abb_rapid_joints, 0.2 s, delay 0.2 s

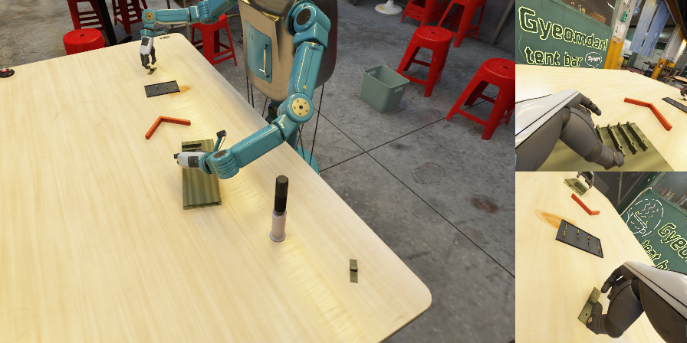R joints 21 52 1 78 82 -74 -59, 476 -463 22, 0 0 -100, 70 72 0, 12, tips 18 27 106, 17 66 107, 7 44 74. L joints 50 40 -32 51 114 -71 -23, 563 274 62, -29 -76 -58, -93 36 0, 53, tips 15 -1 125, 15 -93 125, 6 -44 74. Torso joints 254. Base. Camera 799 1118 833, -36 -61 -71, -86 50 1
T_ROB_R: MoveAbsJ [20.6,52.2,0.8,78.2,81.9,-73.6,-58.8], vmax, fine, tool0;
T_ROB_R: g_MoveTo 12.5;
T_ROB_R: Set_thumb [17.6,27.3,106.2];
T_ROB_R: Set_index [17.4,66.1,107.3];
T_ROB_R: Set_middle [6.5,43.5,74.3];
T_ROB_L: MoveAbsJ [49.9,39.7,-31.8,50.8,113.6,-71.2,-23.2], vmax, fine, tool0;
T_ROB_L: g_MoveTo 52.7;
T_ROB_L: Set_thumb [15.1,-0.9,124.7];
T_ROB_L: Set_index [15.1,-93.1,125.5];
T_ROB_L: Set_middle [5.7,-44.0,74.2];
Set_torso [253.9];
Set_base [0.0,0.0,0.0];

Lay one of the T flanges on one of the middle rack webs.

T_ROB_R: MoveAbsJ [21.3,50.3,-0.4,75.3,81.0,-72.2,-61.3], vmax, fine, tool0;
T_ROB_R: Set_thumb [17.5,27.5,106.0];
T_ROB_R: Set_index [17.0,66.1,107.3];
T_ROB_R: Set_middle [6.5,43.7,73.6];
T_ROB_L: g_MoveTo 52.9;
T_ROB_L: Set_thumb [15.2,-0.5,124.6];
T_ROB_L: Set_index [15.1,-93.4,125.5];
T_ROB_L: Set_middle [6.2,-44.0,73.6];
